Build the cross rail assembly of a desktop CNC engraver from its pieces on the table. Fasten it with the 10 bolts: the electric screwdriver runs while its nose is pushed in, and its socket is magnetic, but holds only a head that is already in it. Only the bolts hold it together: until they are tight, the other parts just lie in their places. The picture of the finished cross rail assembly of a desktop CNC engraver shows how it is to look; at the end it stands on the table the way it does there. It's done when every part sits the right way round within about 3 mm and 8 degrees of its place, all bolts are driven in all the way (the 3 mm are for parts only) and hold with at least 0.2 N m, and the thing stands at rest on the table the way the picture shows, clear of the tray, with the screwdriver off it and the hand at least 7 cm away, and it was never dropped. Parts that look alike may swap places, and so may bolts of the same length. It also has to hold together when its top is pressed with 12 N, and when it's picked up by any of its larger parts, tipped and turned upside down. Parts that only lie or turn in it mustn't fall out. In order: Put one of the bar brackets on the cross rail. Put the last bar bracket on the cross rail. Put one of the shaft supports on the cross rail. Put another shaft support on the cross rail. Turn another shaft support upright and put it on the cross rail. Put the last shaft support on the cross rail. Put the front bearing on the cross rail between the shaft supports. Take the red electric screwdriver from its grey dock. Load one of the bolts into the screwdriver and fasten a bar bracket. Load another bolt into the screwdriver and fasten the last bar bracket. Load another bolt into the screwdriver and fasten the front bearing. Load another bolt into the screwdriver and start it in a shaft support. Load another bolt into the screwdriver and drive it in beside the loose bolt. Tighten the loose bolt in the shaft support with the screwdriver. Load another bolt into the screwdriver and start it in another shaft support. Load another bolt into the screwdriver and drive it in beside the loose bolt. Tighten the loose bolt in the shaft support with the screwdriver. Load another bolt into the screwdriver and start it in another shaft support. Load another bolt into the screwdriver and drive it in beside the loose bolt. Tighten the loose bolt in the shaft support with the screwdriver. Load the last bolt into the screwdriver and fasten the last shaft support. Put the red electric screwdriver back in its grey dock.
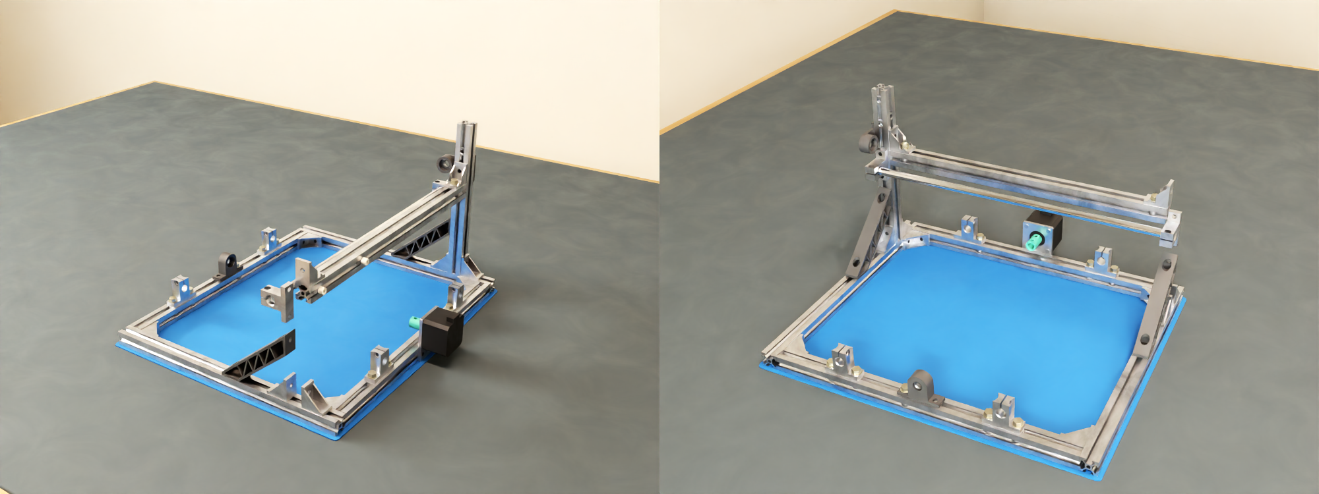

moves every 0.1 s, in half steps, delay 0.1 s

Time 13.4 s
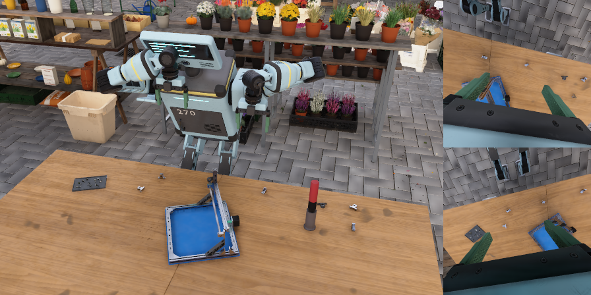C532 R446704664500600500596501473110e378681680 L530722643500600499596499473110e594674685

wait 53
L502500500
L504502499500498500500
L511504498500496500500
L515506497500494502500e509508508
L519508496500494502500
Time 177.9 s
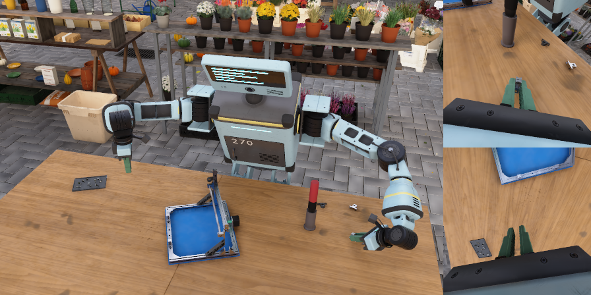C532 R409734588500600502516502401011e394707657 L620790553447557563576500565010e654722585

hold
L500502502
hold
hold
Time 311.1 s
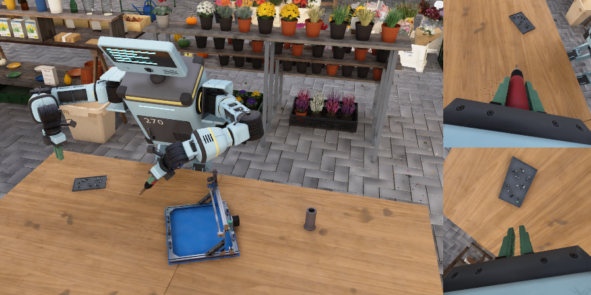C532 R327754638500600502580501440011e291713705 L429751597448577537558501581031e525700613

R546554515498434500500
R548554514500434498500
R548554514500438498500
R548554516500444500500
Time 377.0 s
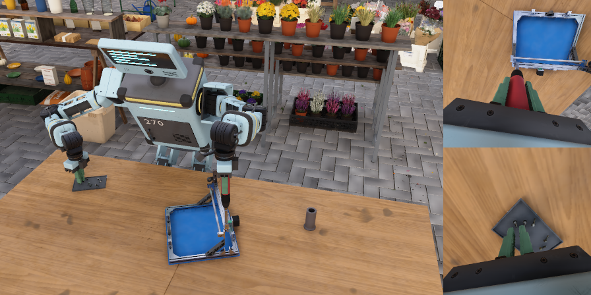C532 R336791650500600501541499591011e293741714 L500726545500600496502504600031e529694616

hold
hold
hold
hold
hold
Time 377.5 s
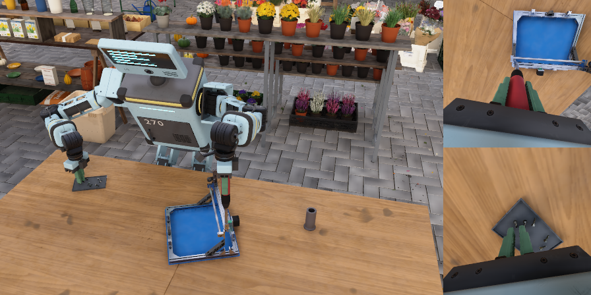C532 R336791650500600501541499591011e293741714 L501726545500600496502504600031e529694616

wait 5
L500502502
L500506502
L500508500
L500506500
L500508500
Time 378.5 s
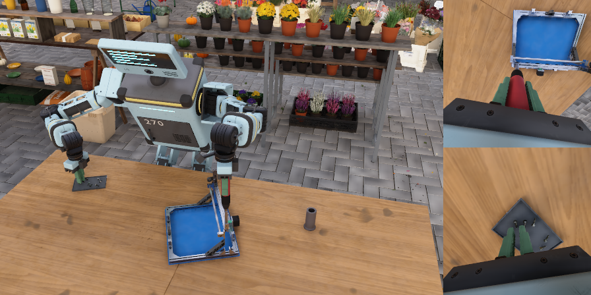C532 R336791650500600501541499591011e293741714 L501727545500600496502504600031e529695616

L500498500
hold
hold
hold
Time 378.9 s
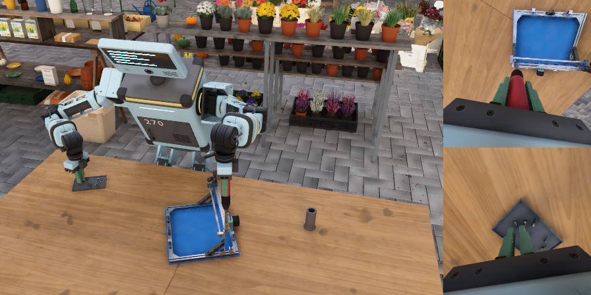C532 R336791650500600501541499591011e293741714 L501727545500600496502504600031e529695616

hold
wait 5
L496498499
L494500497
hold
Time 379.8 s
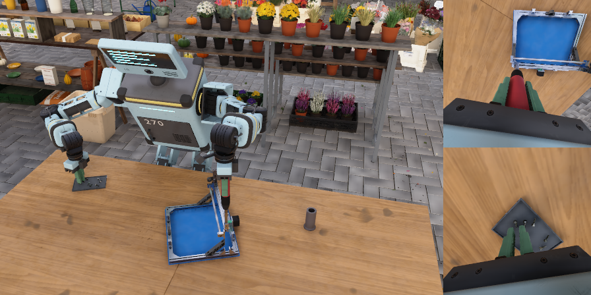C532 R336791650500600501541499591011e293741714 L500728545500600496502504600031e529695615

L500502498
L504500499
L506500501
L503500505
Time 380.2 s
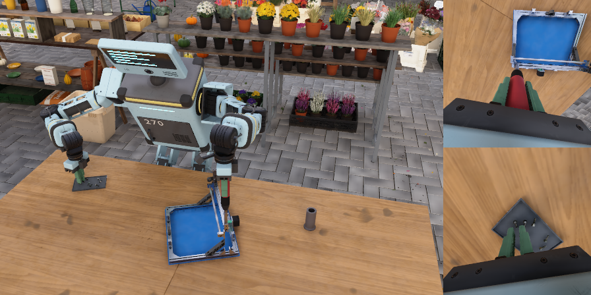C532 R336791650500600501541499591011e293741714 L500728545499600496502504600031e529695615

L499500506
L495500503
L494502501
L496500499
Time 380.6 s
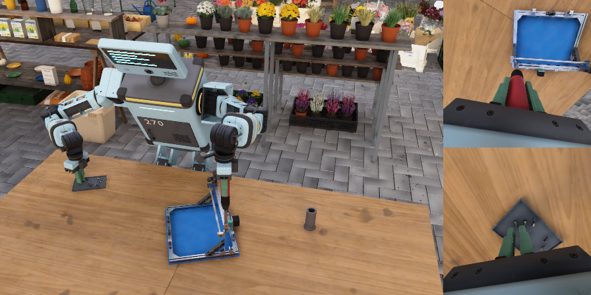C532 R336791650500600501541499591011e293741714 L500728546500600495501505600031e529695616

L498500498
L500500498
L500500500
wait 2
L500500500
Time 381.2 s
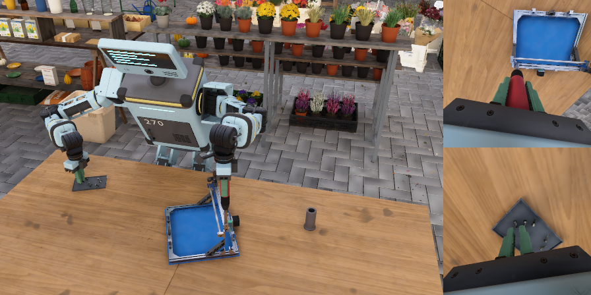C532 R336791650500600501541499591011e293741714 L500728545500600496502504600031e529695615

hold
Le487564481
hold
hold
L502502500
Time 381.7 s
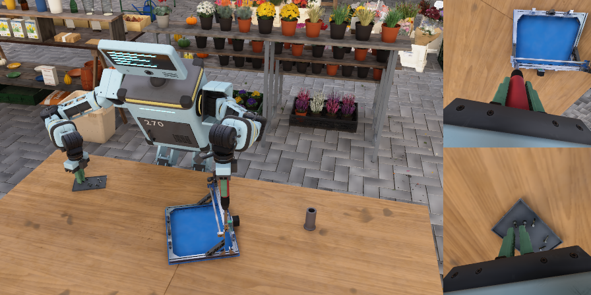C532 R336791650500600501541499591011e293742714 L500728545500600496501504600031e527703613

L500504500
L500508500e507498504
L500514500
L500516500
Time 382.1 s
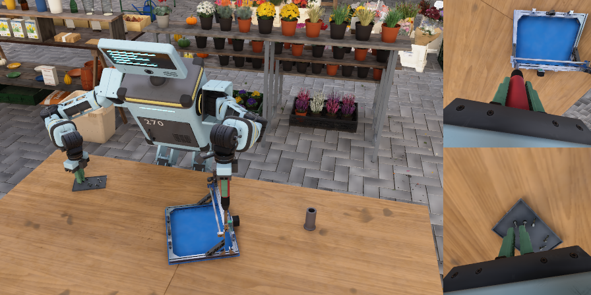C532 R336791650500600501541499591011e294740714 L500729545500600495501505600031e528702613

L500516498
L500512498
L500514498
hold
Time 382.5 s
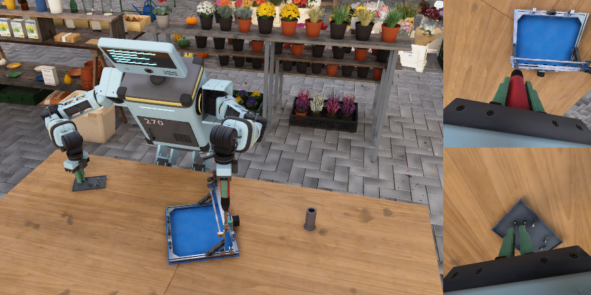C532 R336791651500600501541499591011e294741714 L500729545500600495501505600031e528703613

hold
L500516500
hold
hold
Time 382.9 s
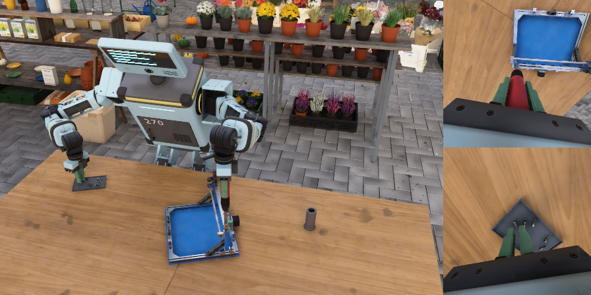C532 R336791651500600501541499591011e294741714 L500729545500600495501505600031e528703614

hold
hold
hold
hold
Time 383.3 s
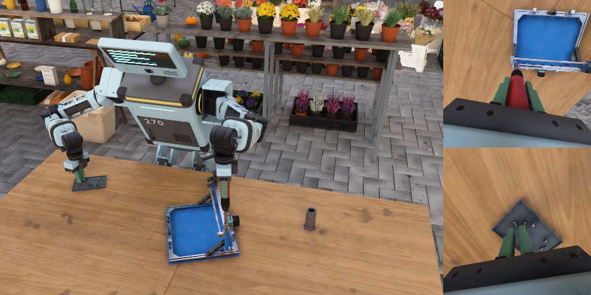C532 R336791651500600501541499591011e294741714 L500729545500600495501505600031e528703614

hold
hold
hold
hold
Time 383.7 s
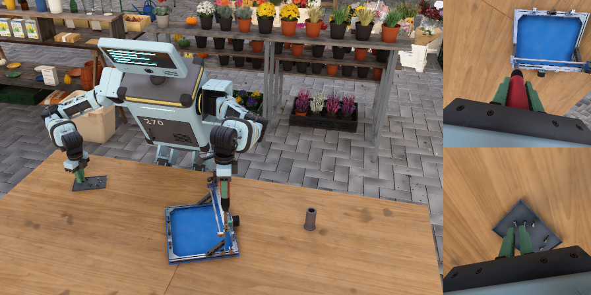C532 R336791651500600501541499591011e294741714 L500729545500600495501505600031e529703614

hold
hold
hold
hold
